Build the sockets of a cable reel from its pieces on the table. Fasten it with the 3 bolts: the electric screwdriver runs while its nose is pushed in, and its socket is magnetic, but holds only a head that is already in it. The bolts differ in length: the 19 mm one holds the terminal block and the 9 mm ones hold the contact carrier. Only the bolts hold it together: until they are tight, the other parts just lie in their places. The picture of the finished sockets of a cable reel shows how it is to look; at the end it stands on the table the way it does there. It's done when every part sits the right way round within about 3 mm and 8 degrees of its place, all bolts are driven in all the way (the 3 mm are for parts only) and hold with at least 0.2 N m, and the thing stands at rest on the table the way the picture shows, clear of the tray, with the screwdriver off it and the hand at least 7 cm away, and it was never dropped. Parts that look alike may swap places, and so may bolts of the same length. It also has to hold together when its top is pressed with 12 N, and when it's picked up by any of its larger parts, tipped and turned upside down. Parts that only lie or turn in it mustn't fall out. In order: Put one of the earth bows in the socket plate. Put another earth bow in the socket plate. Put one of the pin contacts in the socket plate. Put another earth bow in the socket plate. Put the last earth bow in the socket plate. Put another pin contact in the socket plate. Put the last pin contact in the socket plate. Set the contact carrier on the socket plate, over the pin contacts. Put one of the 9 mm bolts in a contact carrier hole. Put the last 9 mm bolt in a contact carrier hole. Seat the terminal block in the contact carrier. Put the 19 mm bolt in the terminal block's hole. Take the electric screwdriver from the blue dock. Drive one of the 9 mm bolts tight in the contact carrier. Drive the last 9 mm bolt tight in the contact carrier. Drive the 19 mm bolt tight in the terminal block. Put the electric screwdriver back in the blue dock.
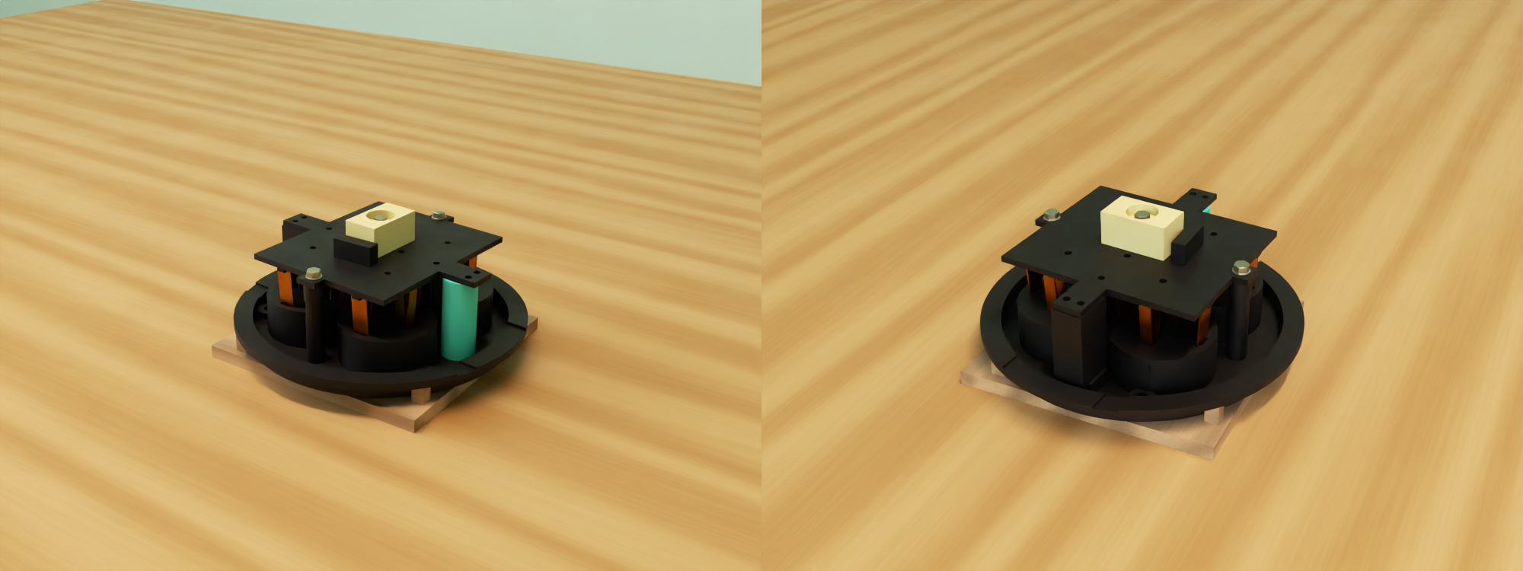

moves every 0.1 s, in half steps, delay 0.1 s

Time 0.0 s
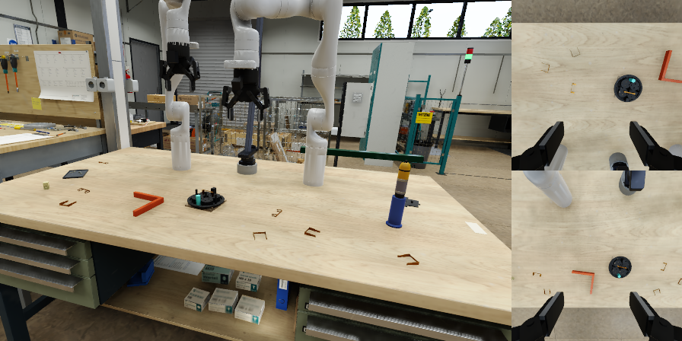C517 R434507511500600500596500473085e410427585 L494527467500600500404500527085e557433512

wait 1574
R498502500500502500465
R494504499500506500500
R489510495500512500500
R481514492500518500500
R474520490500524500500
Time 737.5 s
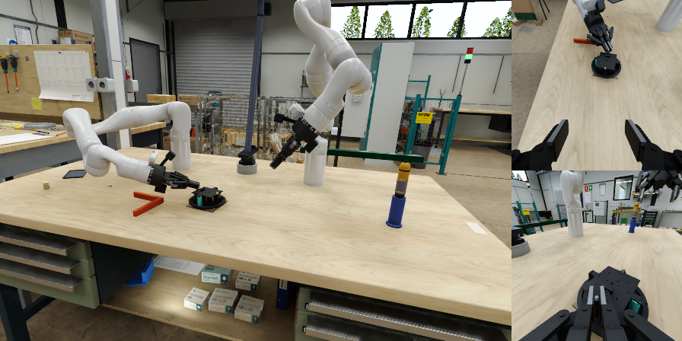C517 R450587485593531520521500402006e327541527 L518555453441579516527500596076e545442497

hold
hold
hold
hold
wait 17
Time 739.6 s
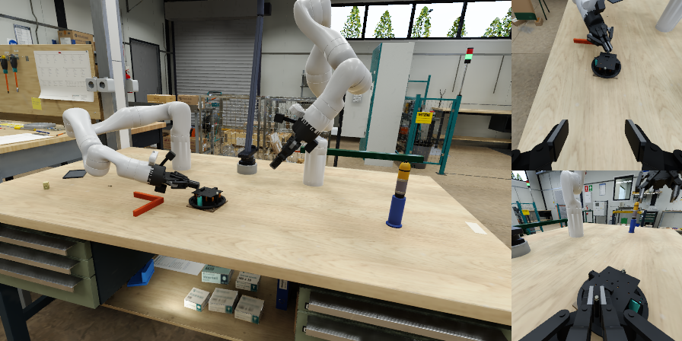C517 R450587485593531520521500402006e327541527 L518555453441579516527500596076e545442497

hold
hold
hold
hold
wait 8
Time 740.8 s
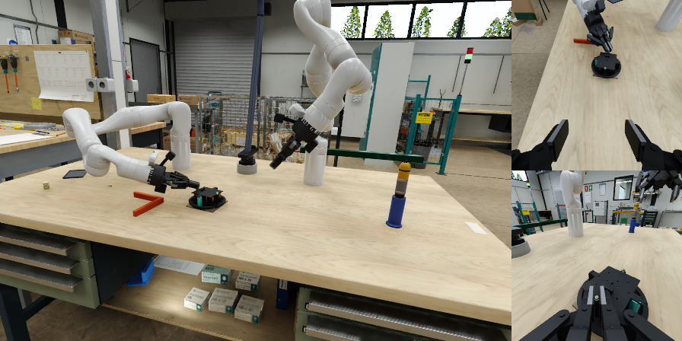C517 R450587485593531520521500402006e327541527 L518555453441579516527500596076e545442497

hold
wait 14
R500498500500500500515
R500498500500500500507
R500500500
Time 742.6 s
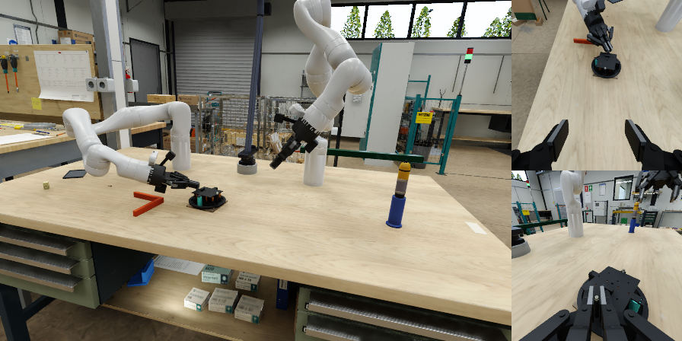C517 R450587485593531520521500402006e327541527 L518555453441579516527500596076e545442497

hold
hold
hold
R500498500
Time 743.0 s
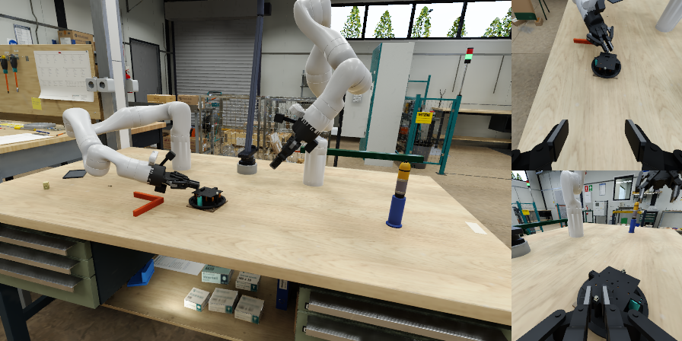C517 R450587485593531520521500402013e327541527 L518555453441579516527500596076e545442497

R500490500
R498480500
R492468498
R482458496500500500517
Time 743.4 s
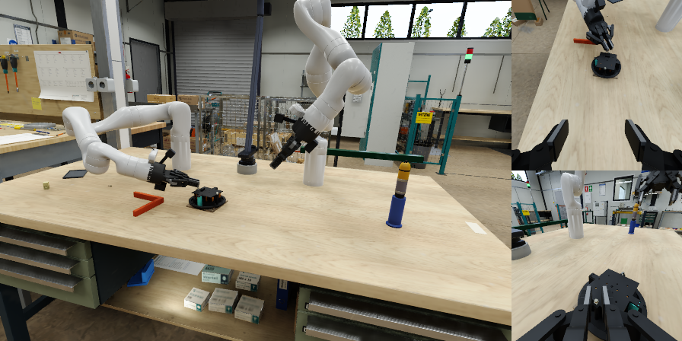C517 R450584485593531520521500402013e327540527 L518555453441579516527500596076e545442497

R466448488499504504500
R451444480498512510500
R446458477498520516500
R450480476497526522500
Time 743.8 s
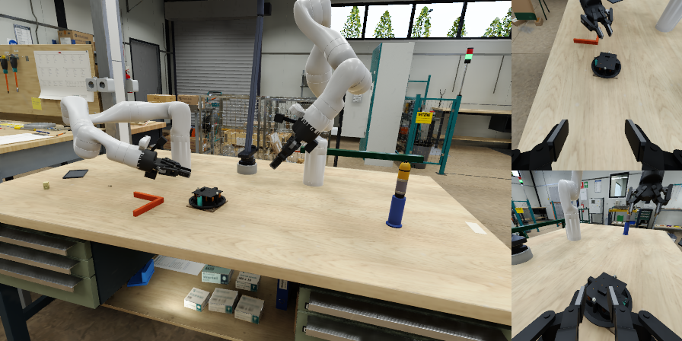C517 R442573482593535514515500401030e324530532 L518555453441579516527500596076e545442497

R453492474498528524500
R451492472500530527500
R453492474500530527500
R455492475500530525500
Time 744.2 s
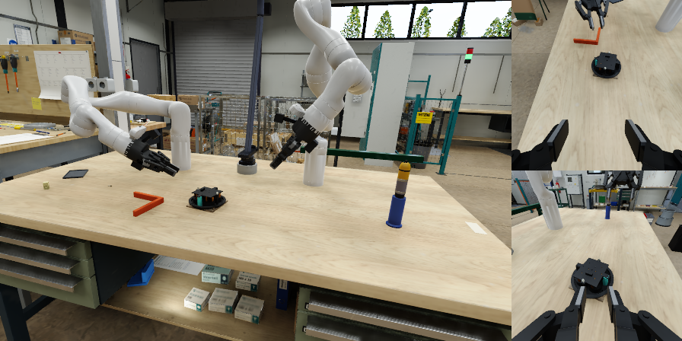C517 R432571477586552496495500400030e321511541 L518555453441579516527500596076e545442497

R455494475504530526500
R455494475504530526500
R453492474506530526500
R450492476507530524500
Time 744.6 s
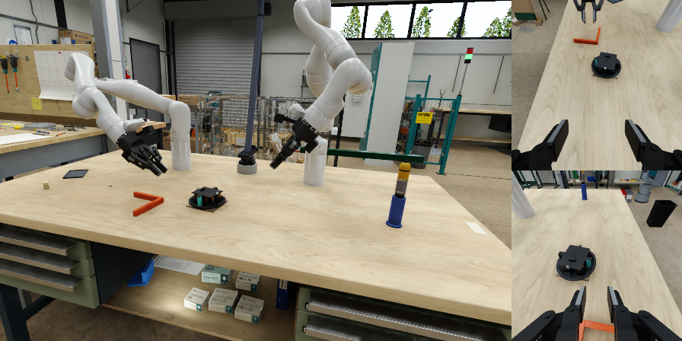C517 R423570472572566480473500404030e325489548 L518555453441579516527500596076e545442497

R453488472509530525500
R453490474511530523500
R456490477511530523500
R453494481511530521500
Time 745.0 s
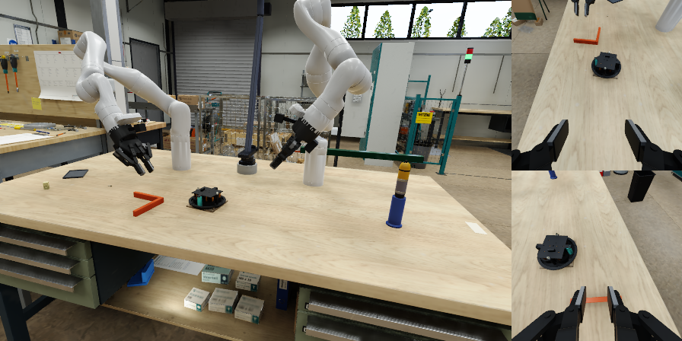C517 R413568466555579472453501412030e337469550 L518555453441579516527500596076e545442497

R455492483512532519500
R452494487512532519500
R456490487512532517500
R456492487515534516500
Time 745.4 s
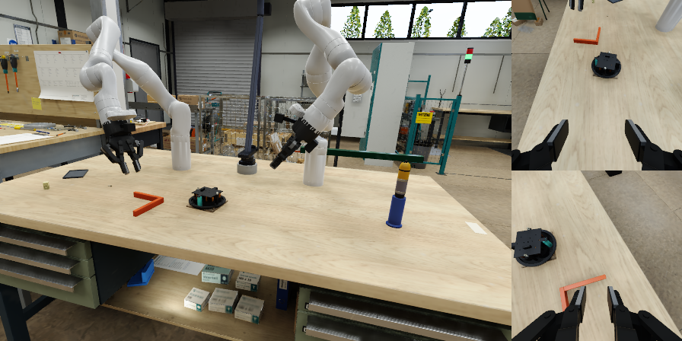C517 R403567463536588469434500425030e351455551 L518555453441579516527500596076e545442497

R455494489515534514500
R455496491513534513500
R452498493514536511500
R456496494512536509500
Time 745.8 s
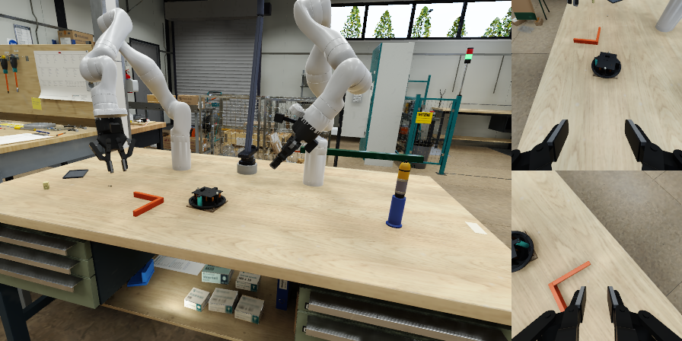C517 R393566461520593471417500444030e365447548 L518555453441579516527500596076e545442497

R455498498512536509500
R457498500513536507500
R460500503513536505500
R458500504511536505500
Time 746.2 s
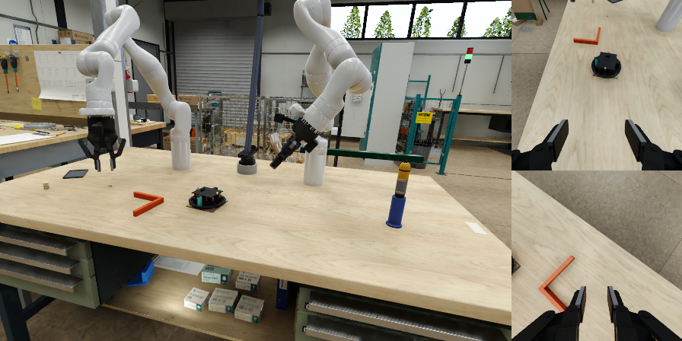C517 R384565460509597476405501468030e373444545 L518555453441579516527500596076e545442497

R461500507511536505500
R458502511510538502500
R460504513508538502500
R458502513508538502500e504502493
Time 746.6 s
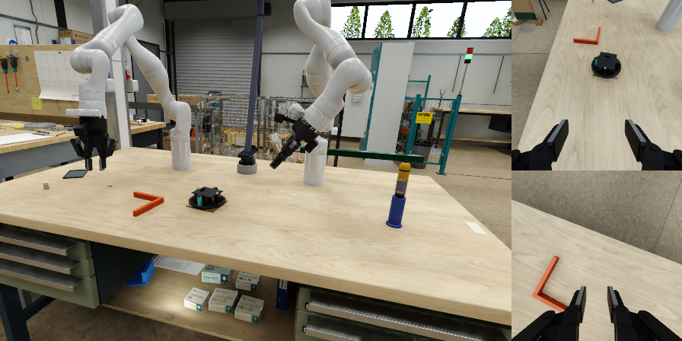C517 R376565462501598482400500494030e377444543 L518555453441579516527500596076e545442497

R461502516506538499500
R459504519506540499500
R460504521504538499500
R465502518504538501500
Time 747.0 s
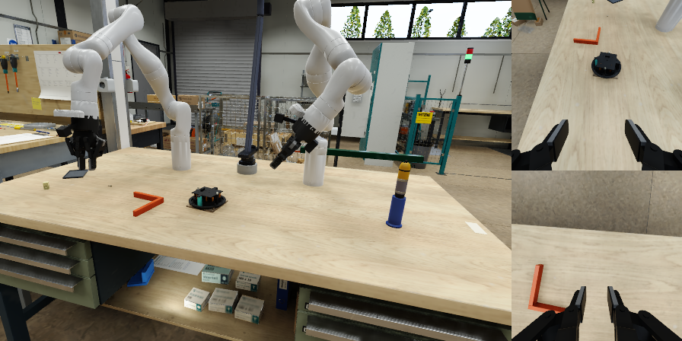C517 R367566466497599487403500523030e378444542 L518555453441579516527500596076e545442497

R462504522504538501500
R464506520502538499500
R464506522502538499500
R466506523502540500500
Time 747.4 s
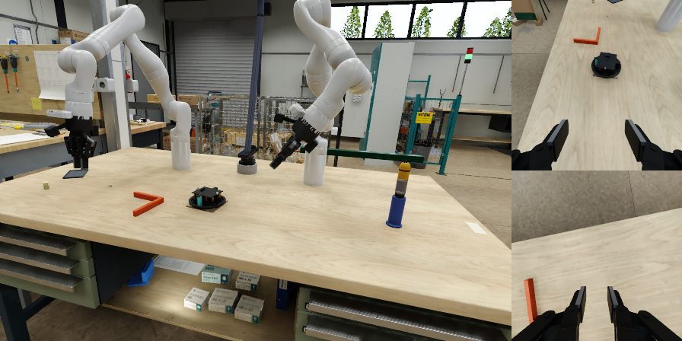C517 R360567470495599490413500549030e379444542 L518555453441579516527500596076e545442497

R466506523502538500500
R466506523502538499500
R463506524502538499500
R465506525500538498500
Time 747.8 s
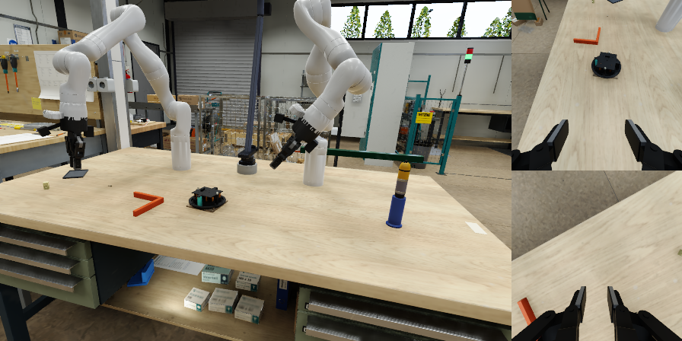C517 R352568475493600493430500571030e380444542 L518555453441579516527500596076e545442497

R464504522500540498500
R462504522502540499500
R464506522502538499500
R464508522500538498500
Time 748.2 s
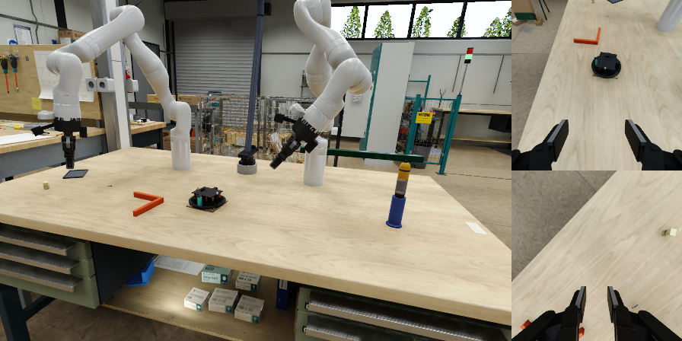C517 R345569479493600496453500588030e379444541 L518555453441579516527500596076e545442497

R462506522500538500500
R464506522500538498500
R464506522500538498500
R462506524502540499500
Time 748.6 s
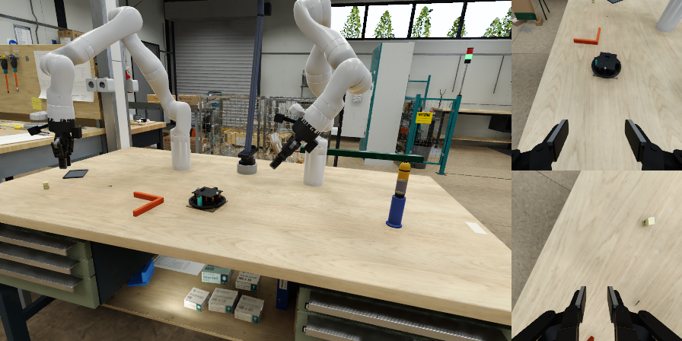C517 R337570484493600498479500598030e378445540 L518555453441579516527500596076e545442497

R462506524500540498500
R464506522500538498500
R463506524500538498500
R466504521500538498500
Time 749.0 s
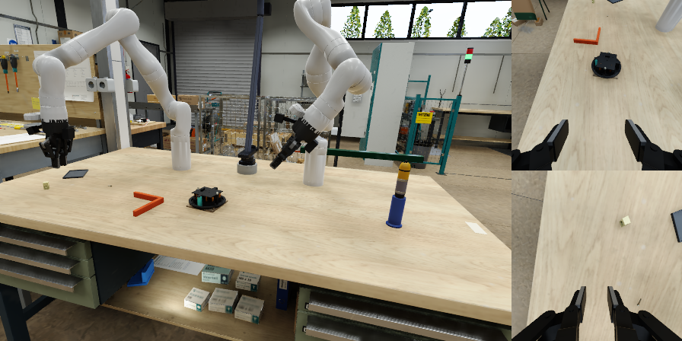C517 R329572489494600500508500600030e375447539 L518555453441579516527500596076e545442497

R462504522500538498500
R464504520499538498500
R463506524499540498500
R463504524498538500500
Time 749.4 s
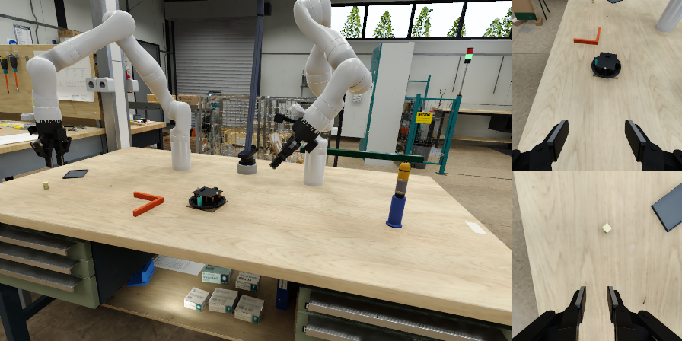C517 R322573494496600501536500593030e372449538 L518555453441579516527500596076e545442497

R463506524500538498500
R465506525500538498500e479510503
R463506524499540498500
R466504523498538500500
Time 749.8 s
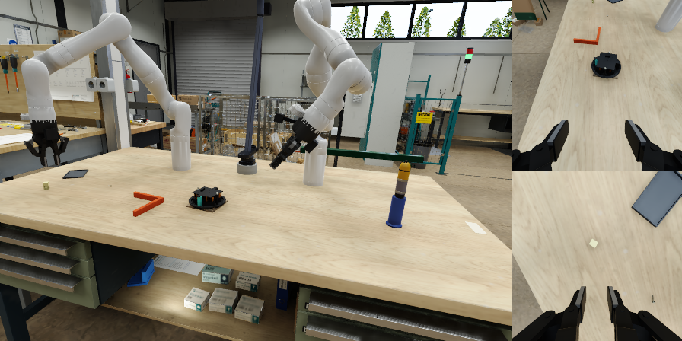C517 R314574499498600502560500580030e369451538 L518555453441579516527500596076e545442497

R466506523498538500500
R466506523499538498500
R466508523499538498500
R464510522498538500500
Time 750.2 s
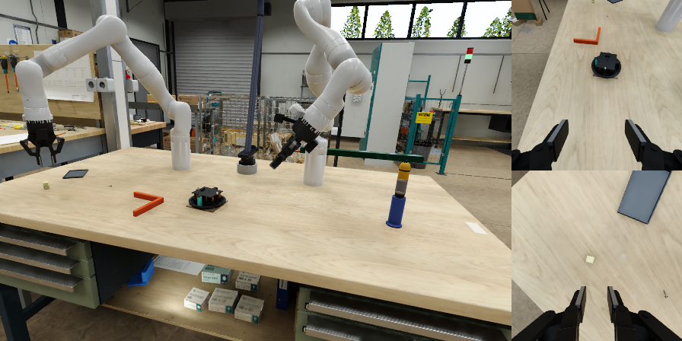C517 R307575504500600501580500560030e365453538 L518555453441579516527500596076e545442497

R469526519498534500500
R475544519500528500500
R487550511500518500500
R493546504
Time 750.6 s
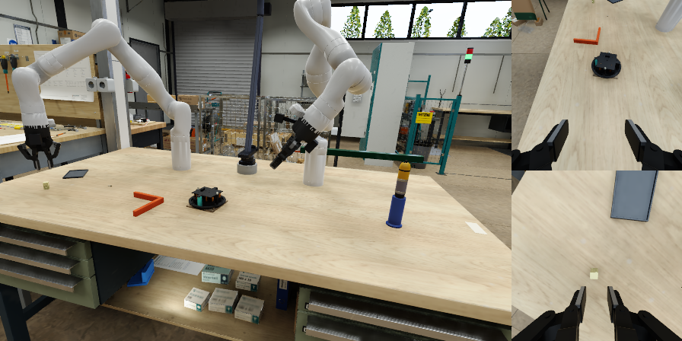C517 R301581507500600500592500540030e360457537 L518555453441579516527500596076e545442497

R496534501
R500524500
hold
hold
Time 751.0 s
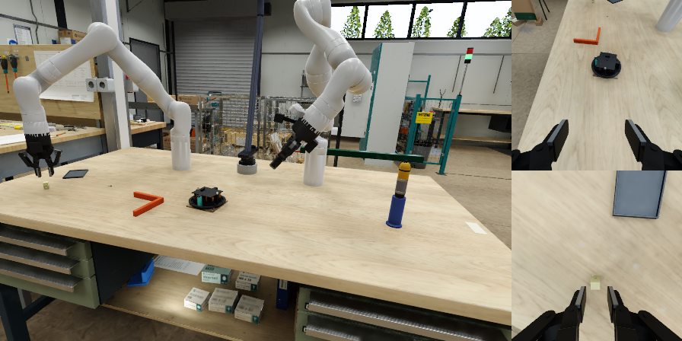C517 R300588508500600500592500538030e357460535 L518555453441579516527500596076e545442497

hold
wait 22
R500504500
R498512501
R498524501
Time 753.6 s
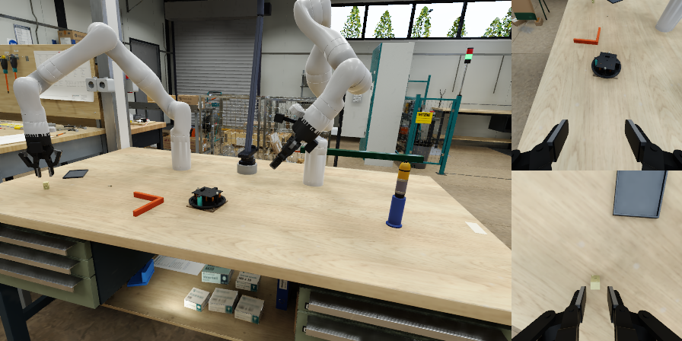C517 R300588508500600500592500538030e357460535 L518555453441579516527500596076e545442497

R496532499
R499532498
R499526498
R498516500
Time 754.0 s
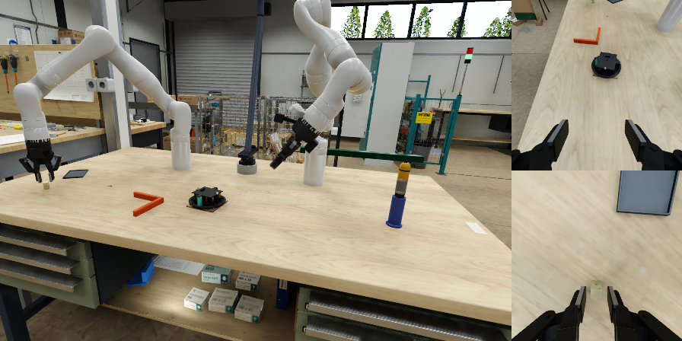C517 R300594508500600500592500538030e355464533 L518555453441579516527500596076e545442497

hold
R500500500
hold
R500500500500500500470
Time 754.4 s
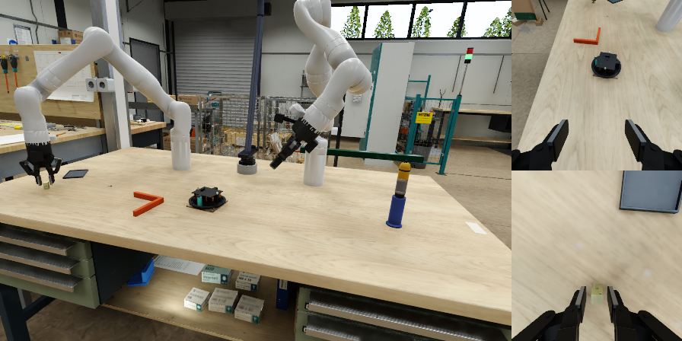C517 R300596508500600500592500538030e354465532 L518555453441579516527500596076e545442497

R500500500
hold
hold
hold
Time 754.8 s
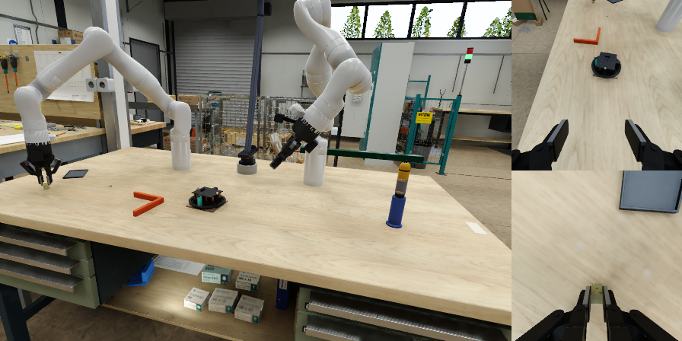C517 R300596508500600500592500538015e354465532 L518555453441579516527500596076e545442497

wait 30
R500496500
R500488500
R500470500
R500450498
R510434494498500500500
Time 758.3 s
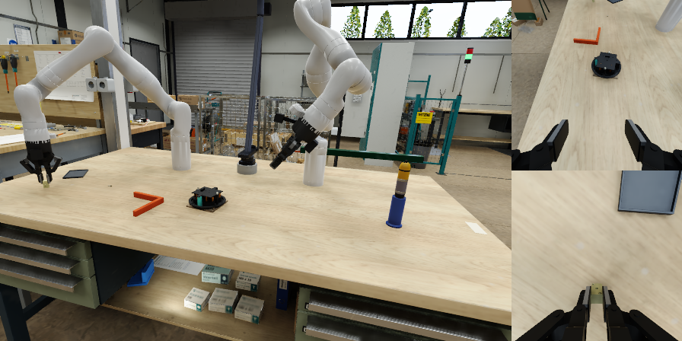C517 R300593508500600500592500538015e355463533 L518555453441579516527500596076e545442497

R531424489497496497500
R556434480495490497500
R578460473491486496500
R591484470489484493500
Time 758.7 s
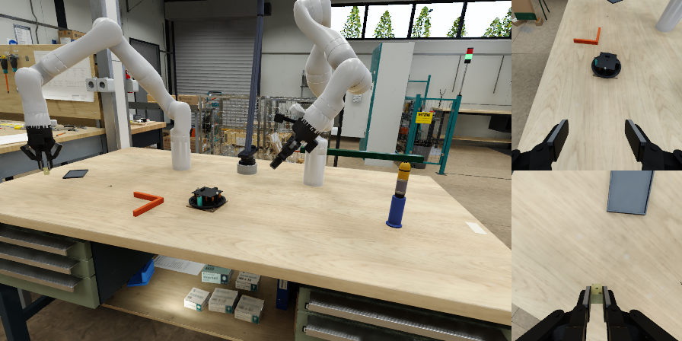C517 R306579505501600497591500541015e363454538 L518555453441579516527500596076e545442497

R594492467489484493500
R592490466489484493500
R594490467489484493500
R594490467490482491500e523476526
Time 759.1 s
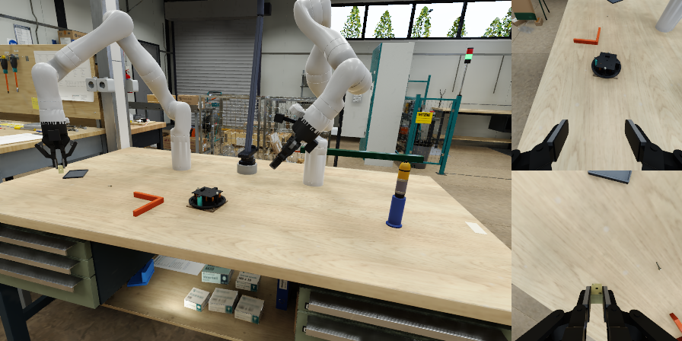C517 R325576498506599490586500552015e371447542 L518555453441579516527500596076e545442497

R597490465490482491500
R597492465490484491500
R597488465488484491500
R597488465490484491500
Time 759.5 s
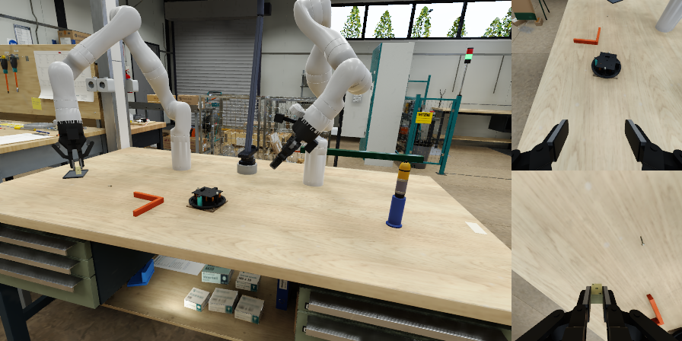C517 R345574491513598484579500562015e376443546 L518555453441579516527500596076e545442497

R596488467490484491500
R600490466490482489500
R600490468490482489500
R600490468490482489500
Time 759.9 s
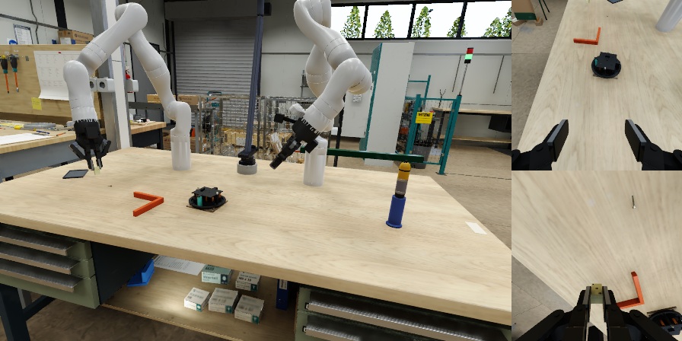C517 R365572484521595479571500571015e381440548 L518555453441579516527500596076e545442497

R602490469492484490500
R599486466492484490500 L496500499500500500460
R600488466493484488500 L488500499500500502460
R596490467491484488500 L472498497501500504460
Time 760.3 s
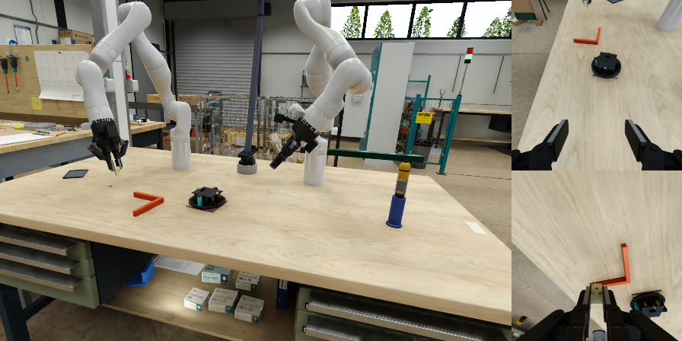C517 R387569477531592476561500579015e385440547 L518555453441579516527500596076e545442497

R596494467493484488500 L453496497503500505460
R597492465493482488500 L433494497503500507480
R597490465493482488500e499512479 L417494495502500511500e470512497
R596490469493484488500 L407494492501500513500
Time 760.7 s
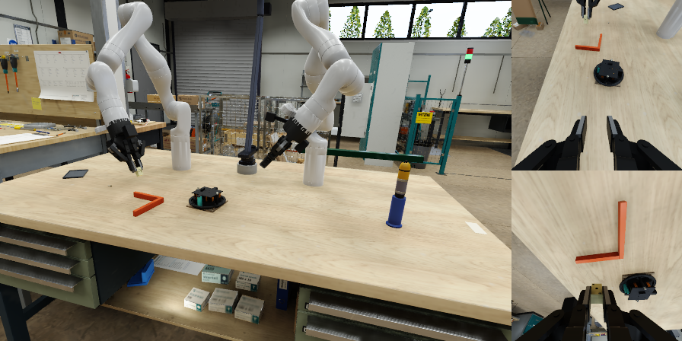C517 R407568470541588476551500586015e386441543 L508555453438577517527500596029e543443496

R596490469493484488500 L401496493503500513500
R595490471495484488500 L401496491503500513500
R593490471495484488500 L404496490503500513500
R591490472495484486500 L409498493504500511500
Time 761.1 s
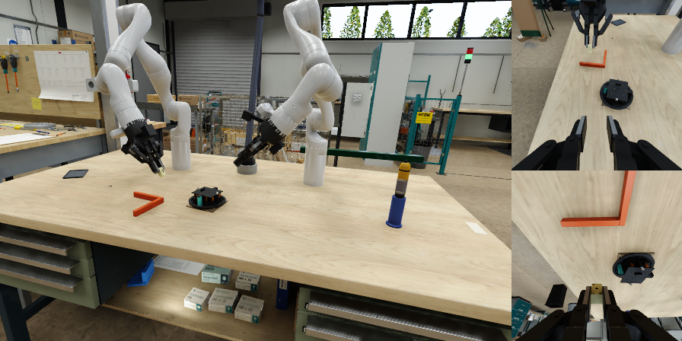C517 R427566464551583478540500592015e387444538 L489554451432571519527500596029e536446494

R582490474495486488500 L418508499502498509500
R569490477496488491500 L432518502501498506500
R554492480497490493500 L448524504
R541496485499492494500 L467526502e475516494
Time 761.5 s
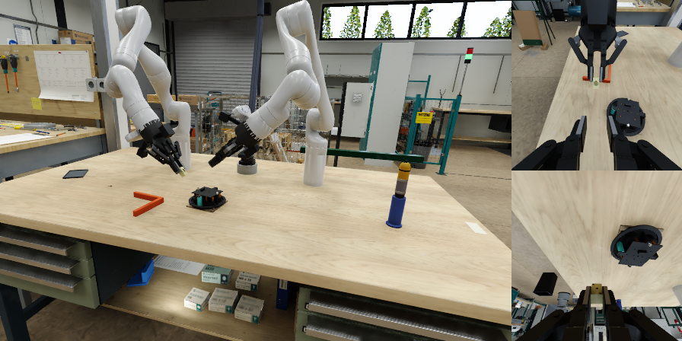C517 R444563458559578481531500595015e389447531 L471555451428566521527499596029e530450492

R529496490499496496500 L478518505
R518498494499498496500 L491512502
hold
L500502502
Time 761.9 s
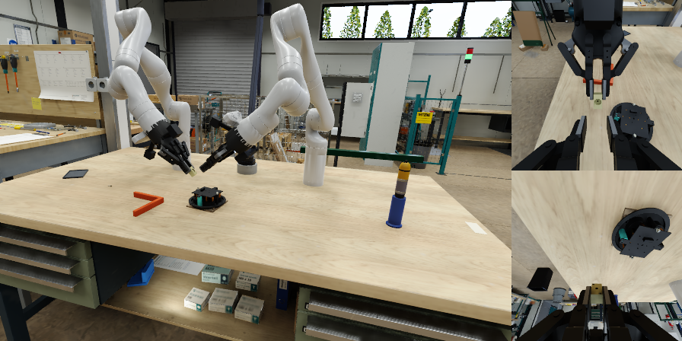C517 R451563456562576483527500596015e390450528 L466559451427566520527500596029e526452492

hold
hold
hold
hold
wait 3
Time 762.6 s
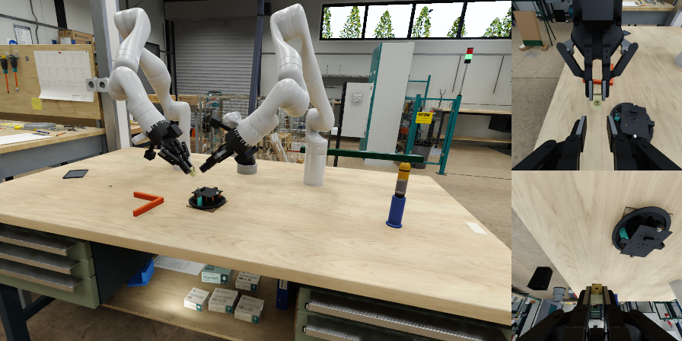C517 R451563456563576483527500596015e390450527 L466559451427566520527500596029e526452492

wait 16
L496502501
L491506502
L484512507
L478516507
L476516507
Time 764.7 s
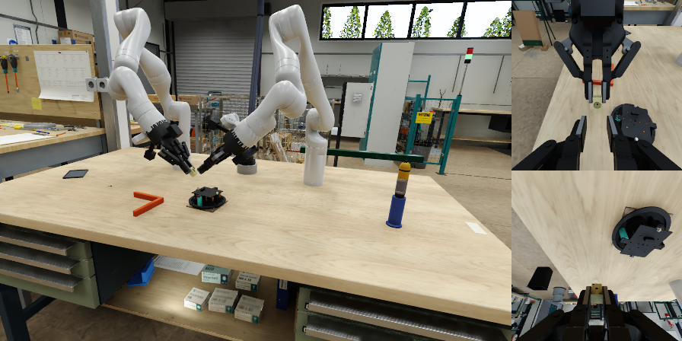C517 R451563456563576483527500596015e390450528 L464561452427566520527500596029e525453492

L476516505
L481512504
L486510505502500500500
L494504501
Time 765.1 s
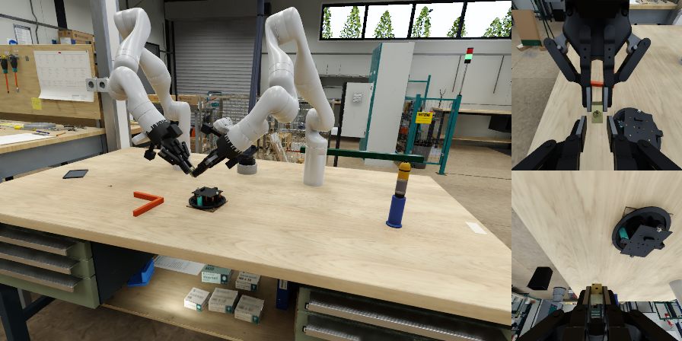C517 R451563456563576483527500596015e390450527 L459564453427566520527500596029e523455491

L498502500500498500500
hold
L500500500500500500471
L500500500
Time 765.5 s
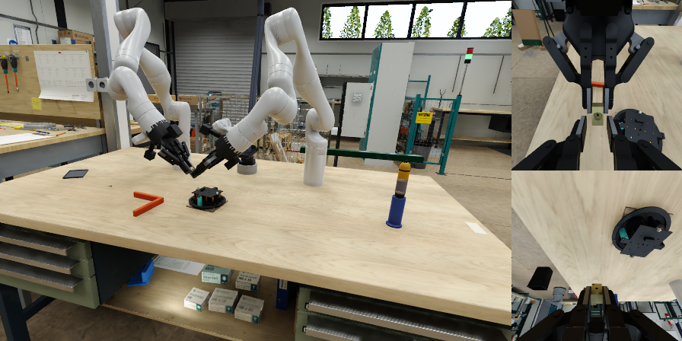C517 R451563456563576483527500596015e390450528 L458564453427565520526499597029e522455491

hold
hold
hold
hold
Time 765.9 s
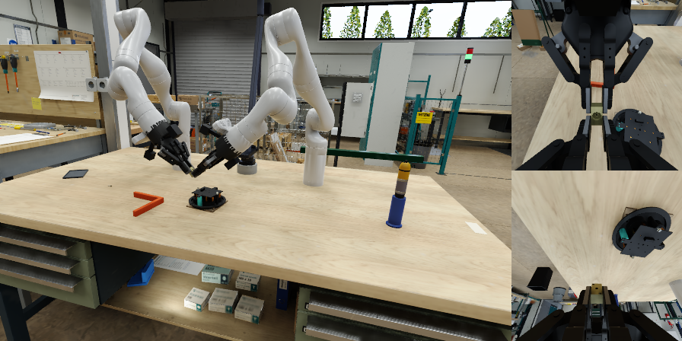C517 R451563456563576483527500596015e390450527 L458564454427565520526499596015e522455491

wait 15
R502500500500500500514
R502500500500500500512
hold
hold
hold
